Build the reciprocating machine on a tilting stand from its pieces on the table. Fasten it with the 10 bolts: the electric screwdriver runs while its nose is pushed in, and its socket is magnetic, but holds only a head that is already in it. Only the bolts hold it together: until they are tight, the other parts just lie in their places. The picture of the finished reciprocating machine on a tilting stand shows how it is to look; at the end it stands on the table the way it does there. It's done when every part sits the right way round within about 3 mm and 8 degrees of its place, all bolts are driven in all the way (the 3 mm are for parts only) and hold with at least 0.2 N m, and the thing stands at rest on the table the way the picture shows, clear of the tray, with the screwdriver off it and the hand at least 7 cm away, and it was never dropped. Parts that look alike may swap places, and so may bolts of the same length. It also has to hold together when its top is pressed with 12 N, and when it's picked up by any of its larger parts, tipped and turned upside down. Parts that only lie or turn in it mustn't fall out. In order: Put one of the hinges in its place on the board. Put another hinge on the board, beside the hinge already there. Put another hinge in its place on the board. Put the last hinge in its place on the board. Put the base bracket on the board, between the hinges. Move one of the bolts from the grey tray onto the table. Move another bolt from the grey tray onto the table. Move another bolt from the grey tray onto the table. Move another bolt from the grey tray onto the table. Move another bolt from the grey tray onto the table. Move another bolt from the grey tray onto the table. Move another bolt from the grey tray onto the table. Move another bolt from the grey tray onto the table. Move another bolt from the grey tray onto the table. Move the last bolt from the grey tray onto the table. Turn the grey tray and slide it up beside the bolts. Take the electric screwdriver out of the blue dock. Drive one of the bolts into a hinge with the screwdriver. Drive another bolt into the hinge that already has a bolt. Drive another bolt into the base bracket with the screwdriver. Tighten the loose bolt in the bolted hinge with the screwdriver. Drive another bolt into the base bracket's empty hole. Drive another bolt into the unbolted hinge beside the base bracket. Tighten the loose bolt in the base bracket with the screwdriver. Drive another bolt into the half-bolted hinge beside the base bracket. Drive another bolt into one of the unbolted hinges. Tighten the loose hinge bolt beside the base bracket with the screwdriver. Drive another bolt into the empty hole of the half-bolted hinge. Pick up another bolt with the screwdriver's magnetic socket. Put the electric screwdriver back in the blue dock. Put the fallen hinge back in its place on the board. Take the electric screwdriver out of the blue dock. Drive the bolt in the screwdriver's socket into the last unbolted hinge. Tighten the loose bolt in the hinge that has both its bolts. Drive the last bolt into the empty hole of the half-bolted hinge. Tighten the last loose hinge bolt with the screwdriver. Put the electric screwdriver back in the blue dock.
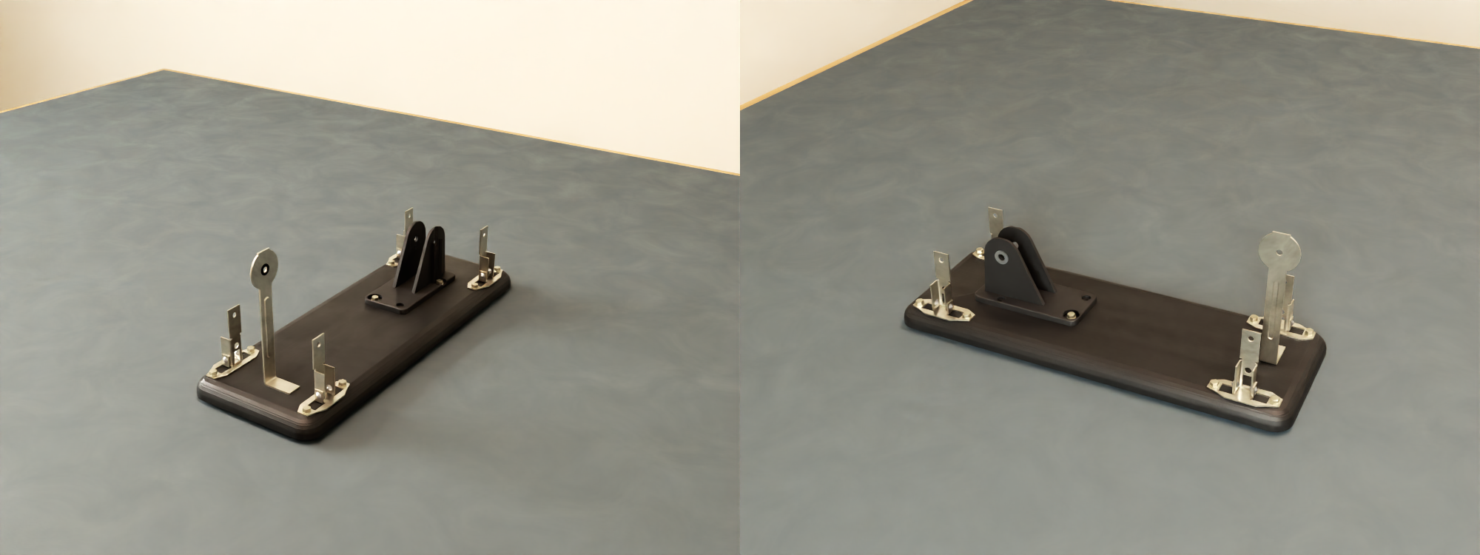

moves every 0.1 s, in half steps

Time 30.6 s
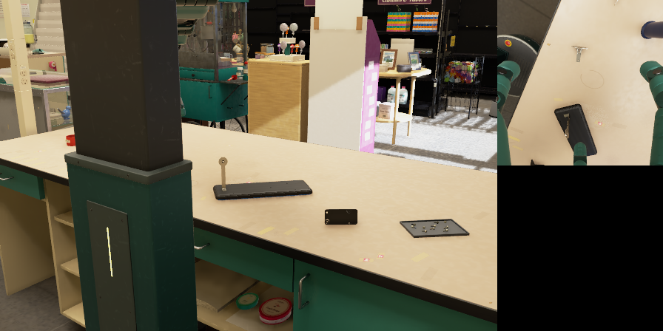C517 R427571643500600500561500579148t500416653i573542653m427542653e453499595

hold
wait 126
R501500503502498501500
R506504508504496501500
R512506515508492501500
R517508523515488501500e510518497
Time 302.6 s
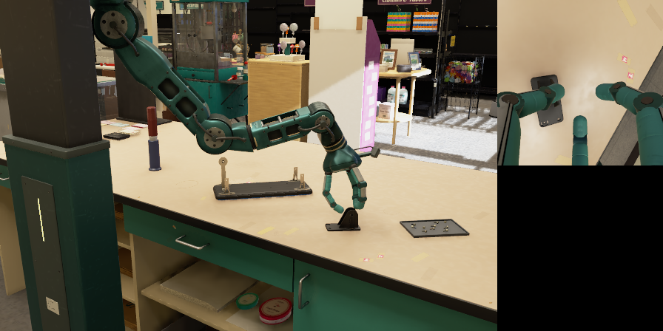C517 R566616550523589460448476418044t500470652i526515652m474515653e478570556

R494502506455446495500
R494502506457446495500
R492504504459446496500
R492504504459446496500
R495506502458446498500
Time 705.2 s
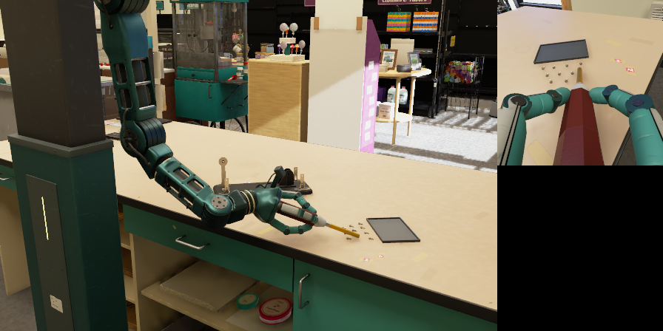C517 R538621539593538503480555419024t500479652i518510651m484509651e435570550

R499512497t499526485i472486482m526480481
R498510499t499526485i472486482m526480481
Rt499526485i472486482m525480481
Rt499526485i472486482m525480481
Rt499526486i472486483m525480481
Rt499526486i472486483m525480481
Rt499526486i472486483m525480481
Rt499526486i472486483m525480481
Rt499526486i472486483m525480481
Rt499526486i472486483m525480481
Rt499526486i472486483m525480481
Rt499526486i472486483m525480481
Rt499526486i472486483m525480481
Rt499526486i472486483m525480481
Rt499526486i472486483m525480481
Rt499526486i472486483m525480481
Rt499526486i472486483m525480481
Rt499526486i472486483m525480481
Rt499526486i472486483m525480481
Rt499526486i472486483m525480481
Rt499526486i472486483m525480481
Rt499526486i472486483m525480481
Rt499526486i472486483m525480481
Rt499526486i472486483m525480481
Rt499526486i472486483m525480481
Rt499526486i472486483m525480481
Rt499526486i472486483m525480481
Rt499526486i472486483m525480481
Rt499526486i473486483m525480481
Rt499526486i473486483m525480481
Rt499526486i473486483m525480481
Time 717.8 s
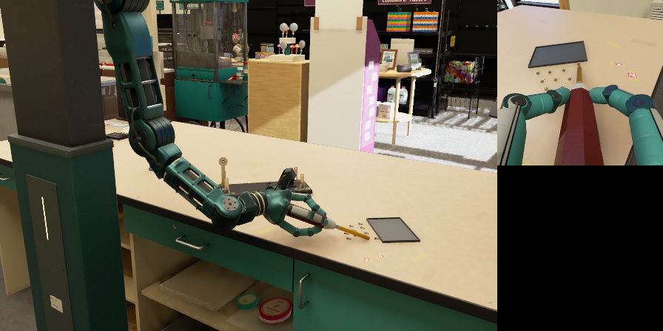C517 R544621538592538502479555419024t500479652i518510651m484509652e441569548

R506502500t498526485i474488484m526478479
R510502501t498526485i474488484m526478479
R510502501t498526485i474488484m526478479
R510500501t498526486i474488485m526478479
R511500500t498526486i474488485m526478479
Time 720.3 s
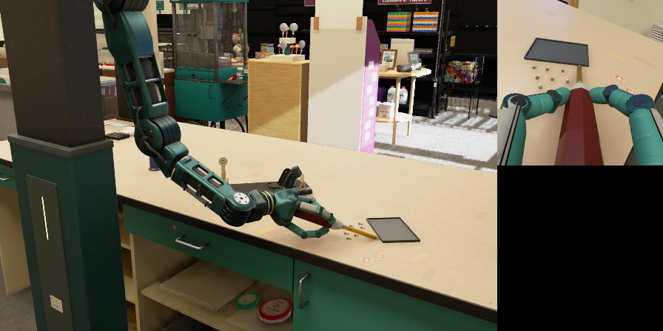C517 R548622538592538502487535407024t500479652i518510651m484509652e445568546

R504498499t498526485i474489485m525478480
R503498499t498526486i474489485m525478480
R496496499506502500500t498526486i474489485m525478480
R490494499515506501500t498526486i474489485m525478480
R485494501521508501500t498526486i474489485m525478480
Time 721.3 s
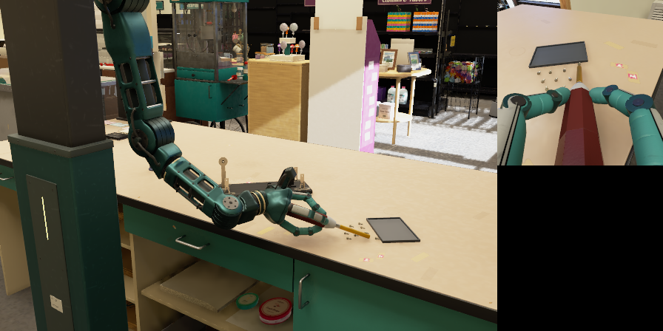C517 R544621538592539503480554418024t500479652i518510651m484509652e440569548

R500498500t498526486i475489485m525478480
Rt498526485i475489485m525478480
Rt498526485i475489485m525478480
Rt498526485i475489485m525478480
Rt498526486i475489485m525478480
Rt498526486i475489485m525478480
Rt498526485i475489485m525478480
Rt498526485i475489485m525478480
Rt498526485i475489485m525478480
Rt498526485i475489485m525478480
Rt498526485i475489485m525478480
Rt498526485i475489485m525478480
Rt498526486i475489486m525478480
Rt498526486i475489486m525478480
Rt498526485i475489485m525478480
Rt498526485i475489485m525478480
Rt498526486i475489486m525478480
Rt498526486i475489486m525478480
Rt498526486i475489486m525478480
Rt498526486i475489486m525478480
Rt498526486i475489486m525478480
Rt498526486i475489486m525478480
Rt498526486i475489486m525478480
Rt498526486i475489486m525478480
Rt498526486i475489486m525478480
Rt498526486i475489486m525477480
Rt498526486i475489486m525477480
Rt498526485i475489485m525478480
Rt498526485i475489485m525478480
Rt498526486i475489486m525477480
Rt498526486i475489486m525477480
Rt498526486i475489486m525477480
Rt498526485i475489485m525478480
R497498503506506500500t498526485i475489485m525477480
R495498507517512500500t498526486i475489486m525477480
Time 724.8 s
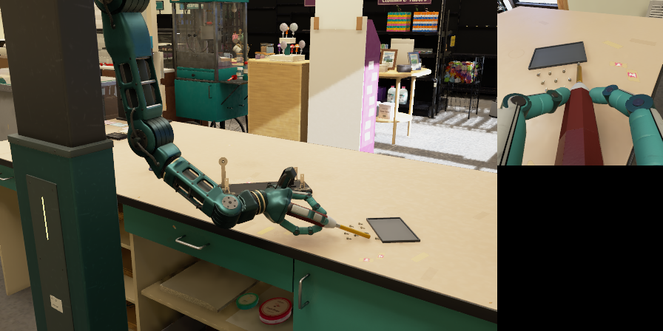C517 R544621538592539501478556420024t500479652i518511652m484509652e440569548

R494500511521514501500t498526486i475489486m525477480
R493500513523516502500t498526486i475489486m525477480
R495498513523516500500t498526486i475489486m525477480
R496498511523516500500t498526486i475489486m525477480
R498502506516512502500t498526486i475489486m525477480
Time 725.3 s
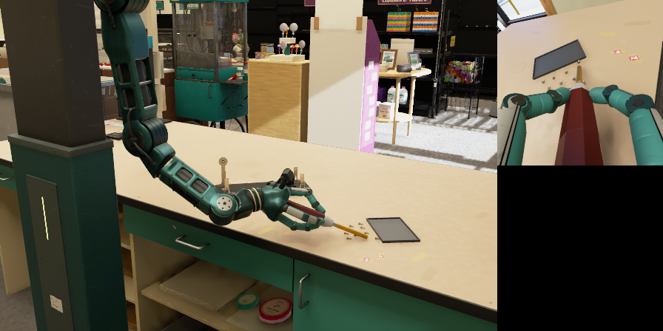C517 R543621541592540496466572439024t500479652i518511652m484509652e436570552

R499502502t498526486i475489486m525477480
R502502501t498526486i475489486m525477480
R504500499t498526485i475489485m525477479
R506500500t498526485i475489485m525477479
R508500501500500500500t498526486i475489486m525477480
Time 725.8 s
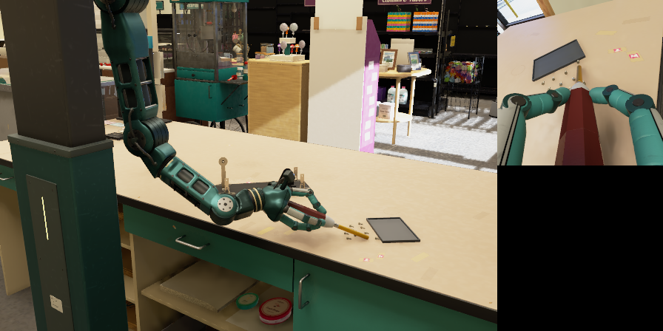C517 R544622541592540496465573441024t500479652i518511652m484509652e436570551

Rt498526486i475489486m525477480
Rt498526486i475489486m525477480
Rt498526486i475489486m525477480
Rt498526486i475489486m525477480
Rt498526485i475489485m525477479
Rt498526485i475489485m525477479
Rt498526486i475489486m525477480
Rt498526486i475489486m525477480
Rt498526486i475489486m525477480
Rt498526486i475489486m525477480
Rt498526485i475489485m525477479
Rt498526485i475489485m525477479
Rt498526486i475489486m525477480
Rt498526486i475489486m525477480
Rt498526486i475489486m525477480
Rt498526486i475489486m525477480
Rt498526486i475489486m525477480
Rt498526486i475490486m525477480
Rt498526486i475490486m525477480
Rt498526486i475490486m525477480
Rt498526486i475490486m525477480
Rt498526486i475490486m525477480
Rt498526486i475490486m525477480
Rt498526486i475490486m525477480
Rt498526486i475490486m525477480
Rt498526486i475490486m525477480
Rt498526486i475490486m525477480
Rt498526486i475490486m525477480
Rt498526486i475490486m525477480
Rt498526486i475490486m525477480
Rt498526486i475490486m525477480
Rt498526486i475490486m525477480
Rt498526486i475490486m525477480
Rt498526486i475490486m525477480
Rt498526486i475490486m525477480
Rt498526486i475490486m525477480
R504500499t498526486i475490486m525477480
R507502498t498526486i475490486m525477480
R511500500t498526486i475490486m525477480
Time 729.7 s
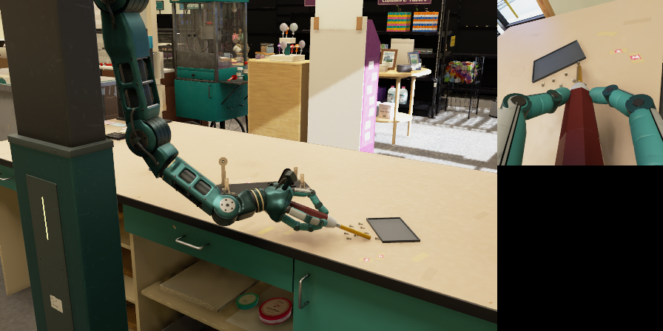C517 R545622541592540496466573441024t500479652i518511652m484509652e438569551

R513500500t498526485i475490485m525477479
R513500498t498526486i475490486m525477480
R511500500t498526486i475490486m524477480
R506500500t498526486i475490486m525477480
R504500499t498526485i475490485m525476479
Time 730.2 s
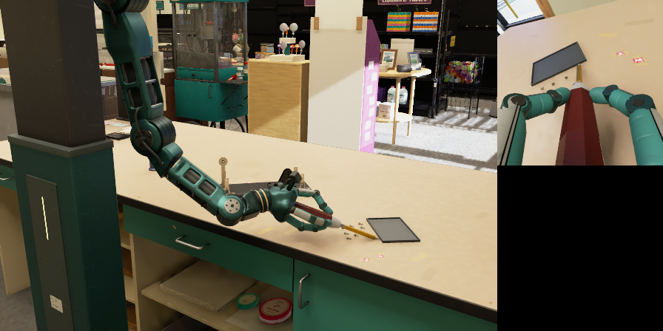C517 R547622541592540496466573441024t500479652i518511652m484509652e441569550

R506500500t498526486i475490486m525476480
R506500500t498526486i475490486m524477480
Rt498525486i475490485m524477480
Rt498525485i475490485m524477480
R498500499t498525486i475490486m524477480
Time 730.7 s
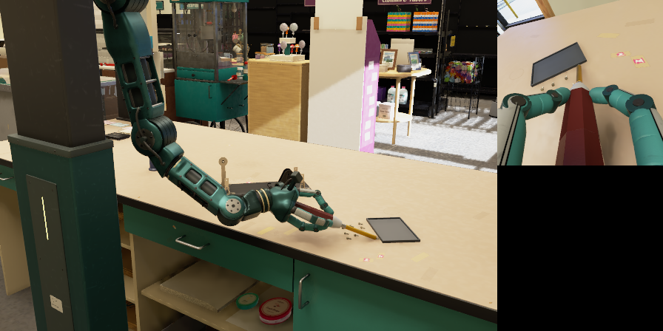C517 R548622541592540495465573441024t500479651i518511651m484509651e442569550

R494500500502500501500t498525486i475490486m524477480
R494500500513504500500t498526486i475490486m525476479
R496498501523510500500t498526486i475490486m525476479
R497498503530512500500t498526486i475490485m525476479
R497500501528512499500t498525486i475490486m524477480
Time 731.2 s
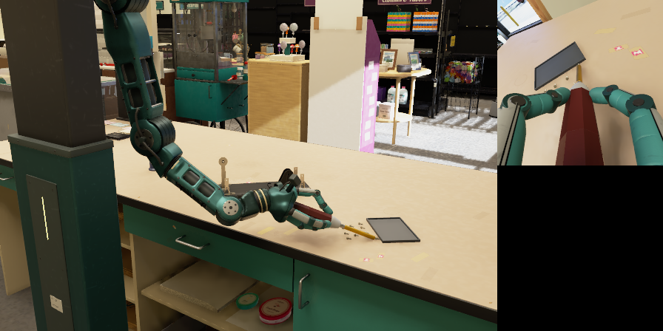C517 R547622541592540496463581454024t500479651i518511651m484509652e441569551

R500500500517508500500t498525486i475490486m524477480
R504498499t498525486i475490486m525476480
R508498501502500501500t498525486i475490485m525476479
R509500499t498525486i475490486m524476480
Rt498525486i475490485m524477480
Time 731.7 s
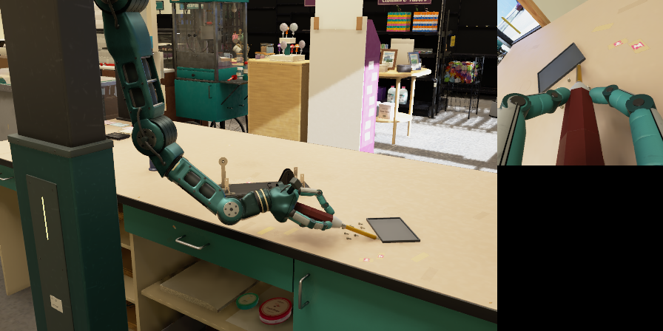C517 R548622541592540497462584462024t500478651i518511651m484509652e442569550

Rt498525486i475490486m524477480
R497498501t498525486i475490486m524476480
R496496501498500499500t498525486i475490485m525476479
R491494501491498501500t498525486i475490486m524476480
R485492499485494501500t498525486i475490485m524477480
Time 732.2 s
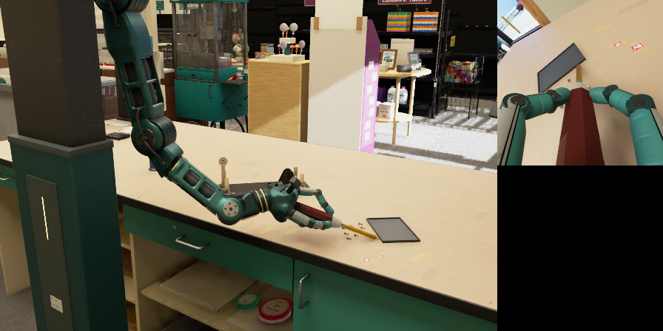C517 R547621541592540496462583459024t500478651i518511651m484509652e441569551

R483494500480492502500t498525486i475490485m524477480
R482496502478490501500t498525486i475490486m524476480
R487496502478492501500t498525486i475490486m524476480
R490498499481492500500t498525486i475490486m524476480
R496500499489494500500t498525486i475490485m524476480
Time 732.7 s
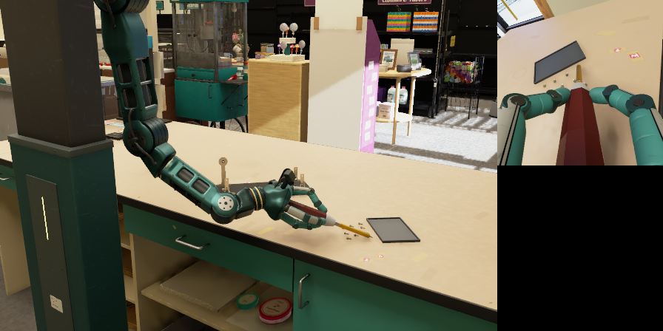C517 R544621541591540495464574443024t500478651i518511651m484509652e436570552

Rt498525486i475490486m524476480
R499498502t498525486i475490486m524476480
Rt498525486i475490486m524476480
Rt498525486i475490486m524476480
Rt498525486i475490485m524476480
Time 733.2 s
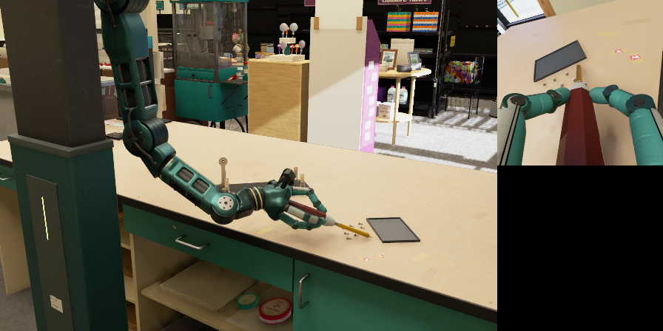C517 R544621541592540496466573441024t500478651i518511651m484509652e436570552

Rt498525486i475490485m524476480
Rt498525486i475490486m524476480
Rt498525486i475490486m524476480
Rt498525486i475490486m524476480
Rt498525487i475490486m524476480
Rt498525487i475490486m524476480
Rt498525487i475490486m524476480
Rt498525486i475490486m524476480
Rt498525486i475490485m524476479
Rt498525486i475490485m524476479
Rt498525487i475490486m524476480
Rt498525486i475490486m524476480
Rt498525486i475490486m524476480
Rt498525487i475490486m524476480
Rt498525487i475490486m524476480
Rt498525487i475490486m524476480
Rt498525486i475490485m524476479
Rt498525486i475490485m524476479
Rt498525487i475490486m524476480
Rt498525487i475490486m524476480
Rt498525487i475490486m524476480
Rt498525486i475490485m524476479
Rt498525486i475490485m524476479
Rt498525487i475490486m524476480
Rt498525487i475490486m524476480
Rt498525487i475490486m524476480
Rt498525486i475490485m524476479
Rt498525486i475490485m524476479
Rt498525487i475490486m524476480
Rt498525487i475490486m524476480
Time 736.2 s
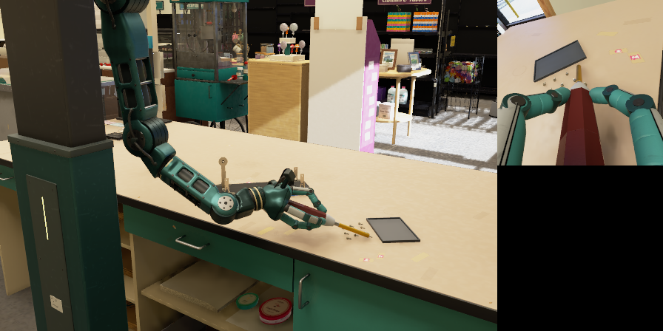C517 R544621541592540496466573441024t500478651i518511651m484509651e436570552

Rt498525487i475490486m524476480
Rt498525486i475490485m524476479
Rt498525486i475490485m524476479
Rt498525487i475490486m524476480
R500496500t498525487i475490486m524476480
R500484506499496502500t498525487i475490486m524476480
R500474517499488502500t498525487i475490486m524476480
R501470532499476502500t498525487i475490486m524476480
R502472543501466504500t498525486i475490485m524476479
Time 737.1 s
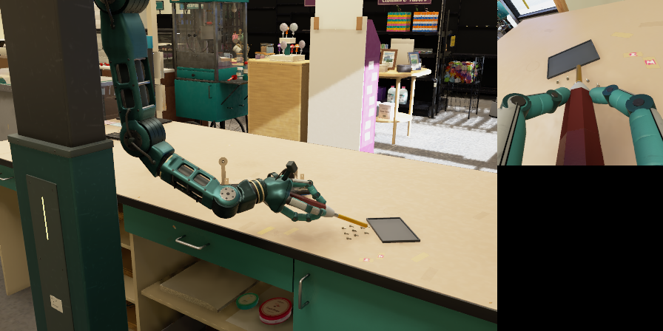C517 R544616547591542507472572436024t500478651i518511651m484509652e434570552

R504474548501462504500t498525486i475490485m524476479
R505474551500462506500t498525486i475490485m524476479
R505474551499462508500t498525486i475490485m524476479
R505474551497462509500t498525487i475490486m524476480
R503474552494462511500t498525487i475490486m524476480
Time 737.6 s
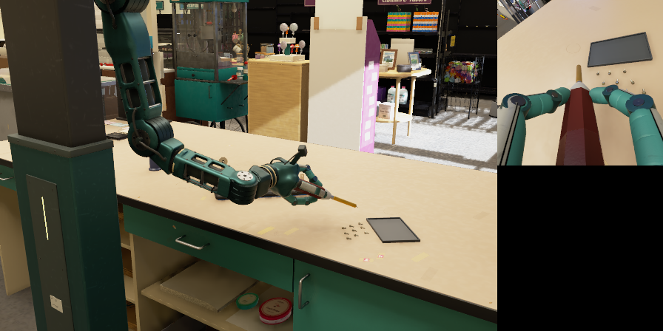C517 R545610560581547534489570429024t500478651i518511651m484509651e440569550

R504470554493464513500t498525486i475490485m524476479
R504470554493464514500t498525486i475490485m524475479
R506470555493466514500t498525486i475490485m524475479
R506470555490466516500t498525486i475490485m524475479
R508470556488468517500t498525486i475490485m524475479
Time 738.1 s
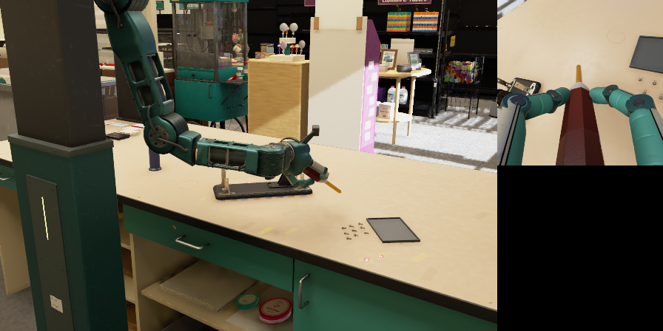C517 R546603577557562555506563423024t500478651i518511651m484509651e449567549

R508468556483470517500t498525486i475490485m524475479
R506468560483470517500t498525486i475490485m524475479
R506468561481472519500t498525487i475490486m524475480
R505468563479474518500t498525486i475490485m524475479
R506468566476478519500t498525487i475490486m524476480
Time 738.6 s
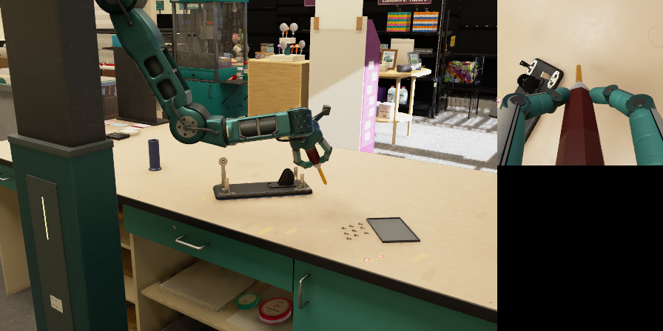C517 R547595593531579553517550415024t500478651i518511651m484509651e464562552

R506468568474480518500t498525487i475490486m524476480
R506466568472482518500t498525487i475490486m524476480
R506466568471484517500t498525486i475490485m524475479
R505464570469488516500t498525486i475490485m524475479
R504464573467490516500t498525487i475490486m524475480
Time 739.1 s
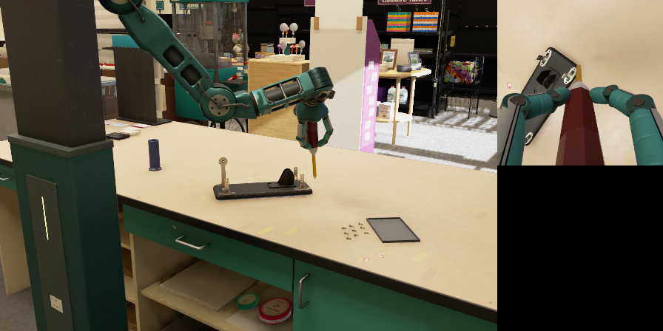C517 R547588611510595531523528407024t500478651i518511651m484509651e480551563

R505464576464494513500t498525487i475490486m524475480
R505468576464498511500t498525487i475490486m524475480
R505484570468500508500t498525486i475490486m523476480
R505504559472500507500t498526486i475490486m523476480
R502528537482500504500t498526486i475490486m523476480
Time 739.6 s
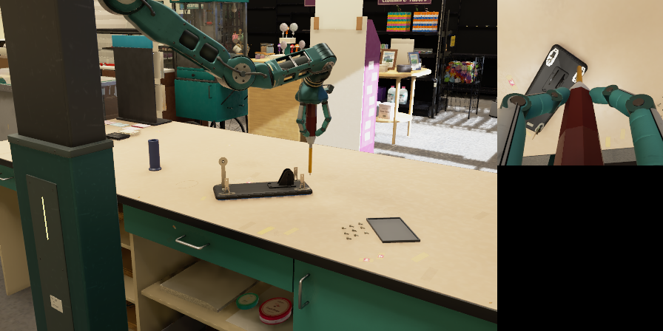C517 R548585629500600502524502403024t500478652i518511651m484509651e491534582

R500540513t498525486i475490485m524475479
R498530499t498525486i475490486m523475480
Rt498525486i476490486m523476480
R501498498t498525486i476490486m523476480
Rt498525486i476490486m523475480
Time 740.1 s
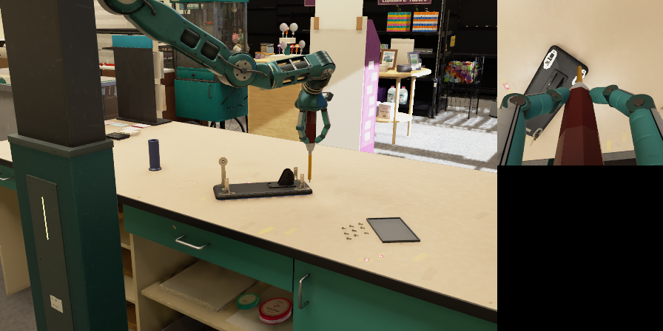C517 R548590629500600500524500403024t500478652i518511651m484509651e492532584

Rt498525486i476490486m523475480
Rt498525486i476490486m523475480
Rt498525486i476490486m523476480
Rt498525486i476490486m523476480
Rt498525486i476490486m523475480
Rt498525486i476490486m523475480
Rt498525486i476490486m523476480
Rt498525486i476490486m523476480
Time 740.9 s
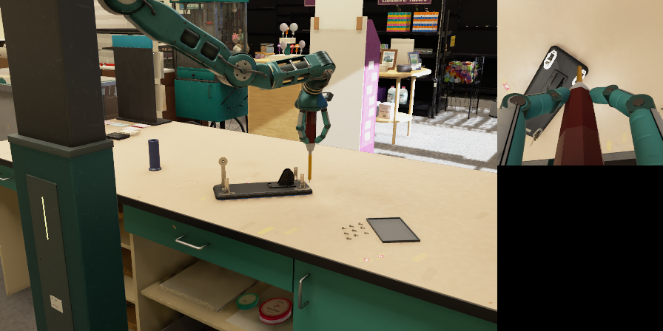C517 R548591629500600501524500403024t500478652i518511651m484509651e492532584

Rt498525486i476489486m523476480
Rt498525486i476489486m523475480
Rt498525486i476489486m523475480
Rt498525486i476489486m523476480
Rt498525486i476489486m523476480
Rt498525486i476489486m523476480
Rt498525486i476489486m523476480
Rt498525486i476489486m523476480
Rt498525486i476489486m523476480
Rt498525486i476489486m523476480
Rt498525486i476489486m523476480
Rt498525486i476489486m523476480
Rt498525486i476489486m523476480
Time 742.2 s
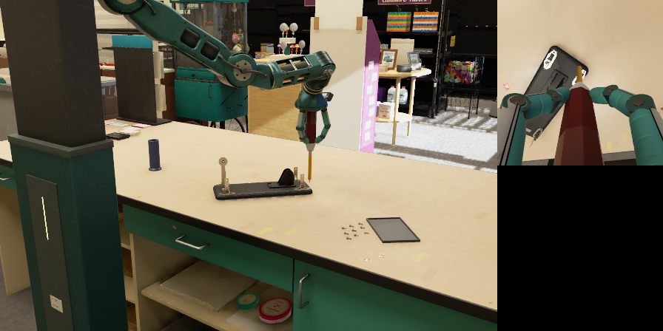C517 R548591629500600501524500403024t500478652i518511651m484509651e492532584

Rt498525486i476489486m523476480
Rt498525486i476489486m523476480
Rt498525486i476489486m523476480
Rt498525486i476489486m523476480
Rt498525486i476489486m523476480
Rt498525486i476489486m523476480
Rt498525486i476489486m523476480
Rt498525486i476489486m523476480
Rt498525486i476489486m523476480
Rt498525486i476489486m523476480
Rt498525486i476489486m523476480
Rt498525486i476489486m523476480
Rt498525486i476489486m523476480
Rt498525486i476489486m523476480
Rt498525486i476489486m523476480
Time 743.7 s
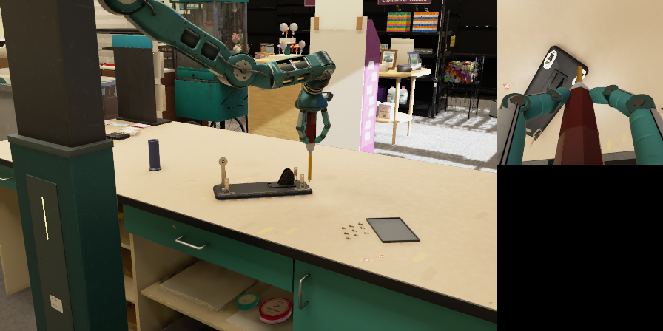C517 R548591629500600501524500403024t500478652i518511651m484509651e492532584

Rt498525486i476489486m523476480
Rt498525486i476489486m523476480
Rt498525486i476489486m523476480
Rt498525486i476489486m523476480
Rt498525486i476488486m523476480
Rt498525486i476488486m523476480
Rt498525486i476488486m523476480
Rt498526486i476488486m523476480
Rt498526486i476488486m523476480
Rt498525486i476488486m523476480
Rt498525486i476488485m523476480
Rt498525486i476488486m523476480
Rt498526486i476488486m523476480
Rt498526486i476488486m523476480
Rt498526486i476488486m523476480
Rt498525486i476488485m523476480
Rt498525486i476488485m523476480
Rt498526486i476488486m523476480
Rt498526486i476488486m523476480
Rt498526486i476488486m523476480
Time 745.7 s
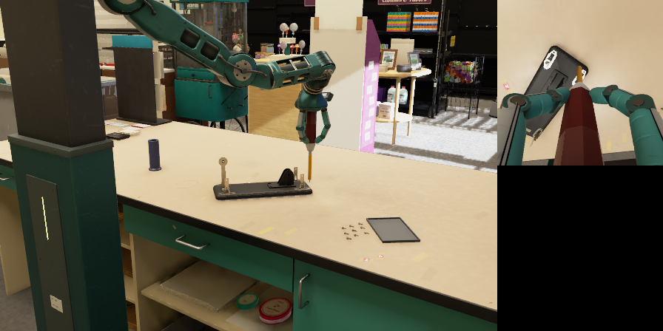C517 R548591629500600501524500403024t500478652i518511651m484509651e492532584

R499498497t498526486i476488485m523476480
R495500483t498526486i476488485m523476480
R490504469t498526486i476488485m523476480
R491510471t498526486i476488485m523476480
R495512483t498526486i476488485m523476480
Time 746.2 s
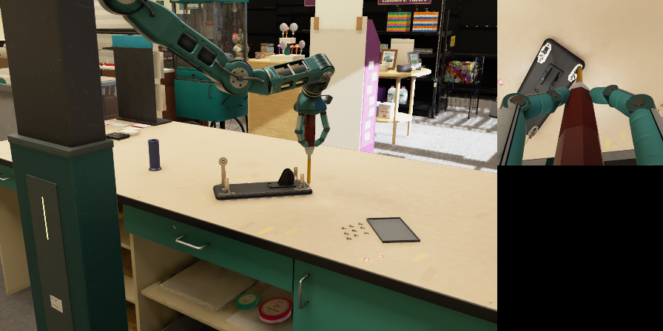C517 R547592624500600501524501403024t500478652i518511651m484509651e490537581

R498508493t498526486i476488485m523476480
Rt498526486i476488485m523476480
Rt498526486i476488485m523476480
Rt498526486i476488485m523476480
Rt498526486i476488485m523476480
Rt498526486i476488485m523476480
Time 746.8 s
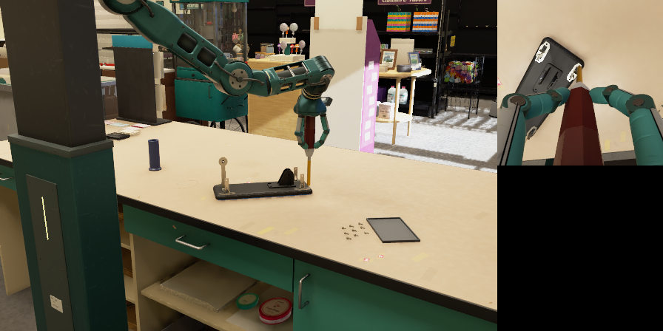C517 R547593624500600501524500403024t500478652i518511651m484509651e490537581

Rt498526486i476488485m523476480
Rt498526486i476488485m523476480
Rt498526486i476488485m523476480
Rt498526486i476488485m523476480
Rt498526486i476488485m523476480
Rt498526486i476488485m523476480
Rt498526486i476488485m523476480
Rt498526486i476487485m523476480
Rt498526486i476487485m523476480
Rt498526486i476487485m523476480
Rt498526486i476487485m523476480
Rt498526486i476487485m523476480
Rt498526486i477487486m523476481
Rt498526486m523476481
Rt498526486m523476480
Rt498526486m523476480
R499498502t498526486m523476480
Rt498526486m523476480
R500500500t498526486m523476480
R501502498t498526486m523476480
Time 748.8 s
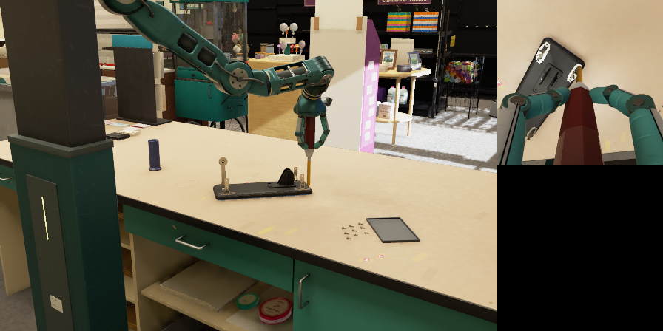C517 R547594624500600500524500403024t500478652i518511651m484509651e490537581

R501502498t498526486m523476480
R498504499t498526486m523476481
R498506499t498526486m523476481
R498508499t498526486m522476481
R500508500500500500500t498526486m522476481
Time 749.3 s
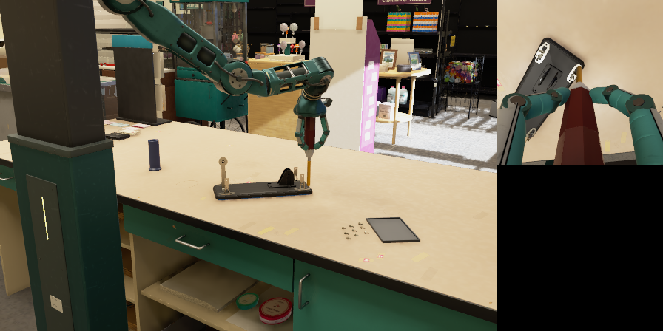C517 R547594624501600501524501403024t500478652i518511651m484509651e490537581

Rt498526486m522476481
Rt498526486m522477482
Rt498526486m522477482
Rt498526486m522477482
Rt498526486m522477482
Rt498526486m522477482
Rt498526486m522477482
Rt498526486m522477482
Rt498526486m522477482
R498506499t498526486m522477482
Rt498526486m522477482
Rt498526486m522477482
Rt498526486m522477482
Rt498526486m522477482
Rt498526486m522477482
Rt498526486m522477482
Rt498526486m522477482
R498502499t498526486m522477482
R498498499t498526486m522477482
R500496500t498526486i477486485m523477481
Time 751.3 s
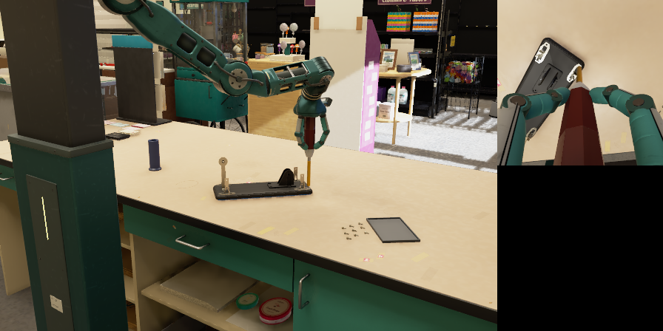C517 R547594624501600501524501403024t500478652i518511651m484509651e489537581

R500494500t498526486m523476481
Rt498526486m523476481
R500494500t498526486m523477481
R500498500t498526486m523477481
Rt498526486m523477481
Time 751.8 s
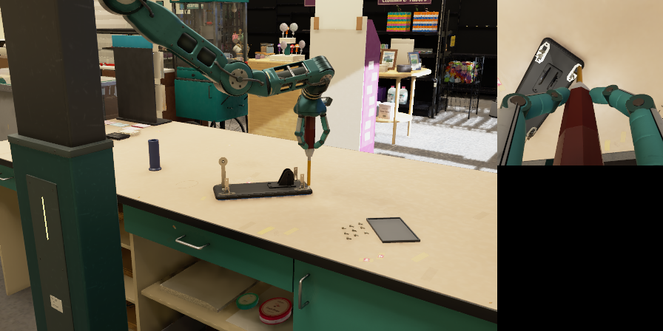C517 R547594624500600501524501403024t500478652i518511651m484509651e490537581

R500502500t498526486m523477481
R502504501t498526486m523477481
R501504498t498526486m522477482
R499508497t498526486m522477482
Rt498526485m522477481
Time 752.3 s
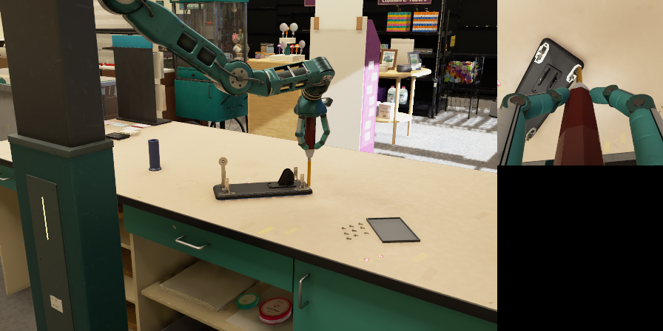C517 R547594624501600501524501403024t500478652i518511651m484509651e490537581

Rt498526485m523477481
Rt498526486m522477482
Rt498526486m521477483
Rt498526486m521477483
Rt498526486i477486485m522477482
Rt498526486i477486485m522477482
Rt498526486i477486485m522477482
Rt498526485i477486485m522477482
Rt498526485i477486485m522477482
Rt498526485i477486485m522477482
Rt498526486i477486485m522477482
Rt498526486i477486485m522477482
Rt498526486i477486485m522477482
Rt498526485i477486485m522477482
Rt498526485i477486485m522477482
Rt498526485i477486485m522477482
R500504500t498526486i477486485m522477482
R498500499t498526486i477486485m522477482
R498496499t498526486i477486486m522477483
R499496502t498526486i477486485m522477482
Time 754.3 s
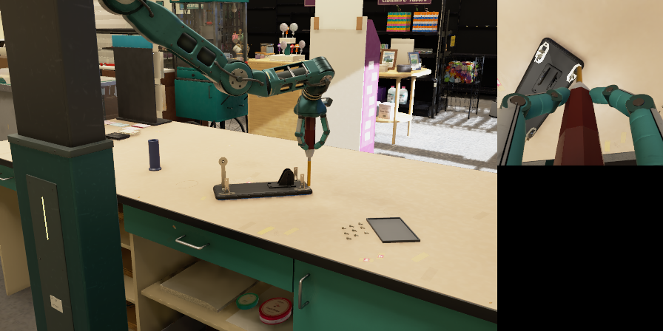C517 R547594623500600501524501403024t500478651i518511651m484509651e490537581

R499494502t498526486i477486485m523477481
R499494502t498526486i477485485m523477481
Rt498526486i477485485m523477481
R500498500t498526486i477485485m523477481
R500502500t498526486i477485485m523477481
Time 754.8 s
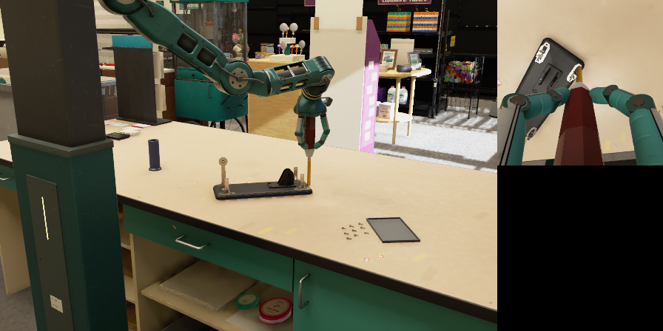C517 R547594624500600501524501403024t500478651i518510651m484509651e490537581

R500502500t498526486i477485485m523477481
R500502500t498526486i477485485m523477481
R500504500t498526486i477485485m523477481
Rt498526486i477485485m523477481
R500500500t498526486i477485485m523477481
Rt498526486i477485485m523477481
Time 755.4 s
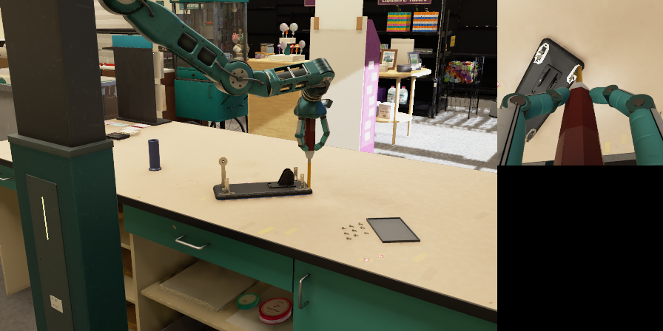C517 R547595624500600501524501403024t500478651i518510651m484509651e490537581

Rt498526486i477485485m523477481
R498498499t498526486i477485485m523477481
Rt498526486i477485485m523477481
Rt498526486i477485485m523477481
Rt498526486i477485485m523477481
Rt498526486i477485485m523477481
Rt498526486i477485485m523477481
Rt498526486i477485485m523477481
Rt498526486i477485485m523477481
Rt498526486i477485485m523477481
Rt498526486i477485485m523477481
Rt498526485i477485485m523477481
Rt498526485i477485485m523477481
R500500500t498526486i477485485m523477481
R499504502t498526486i477485485m523477481
